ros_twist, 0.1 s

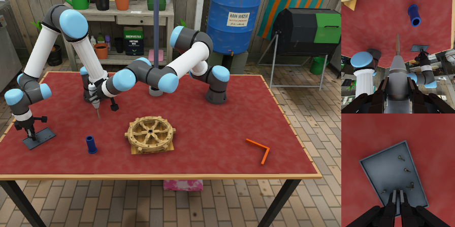R 467 -660 28, -1 -1 -100, 91 42 -1, 5. L 495 -271 327, -47 -60 -65, 78 -62 1, 37. Camera 1388 25 1001, -76 5 -65, 3 100 4

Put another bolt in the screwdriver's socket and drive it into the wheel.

right_twist: {linear: {x: -0.001, y: -0.001, z: 0.000}, angular: {x: 0.00, y: 0.00, z: 0.00}}
right_gripper: {position: 0.008}
left_twist: {linear: {x: 0.000, y: -0.001, z: 0.000}, angular: {x: 0.00, y: 0.00, z: 0.00}}
left_gripper: {position: 0.027}
